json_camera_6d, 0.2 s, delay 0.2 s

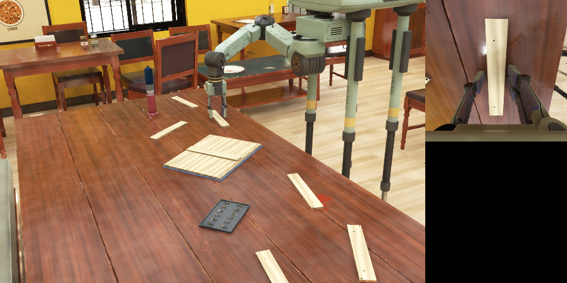R 20 -127 2003, 5 92 39, 96 -15 24, 46. Base. Camera 690, -5 -92 -39
{"arm": {"position": [0.020, -0.127, 2.003], "rotation": [-0.277, -0.363, 0.890, 0.960, -0.149, 0.238], "gripper": 0.046}, "base": [0.000, 0.000, 0.000]}

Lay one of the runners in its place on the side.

{"arm": {"position": [0.021, -0.123, 2.005], "rotation": [-0.277, -0.362, 0.890, 0.960, -0.149, 0.238], "gripper": 0.046}, "base": [0.000, 0.000, 0.000]}
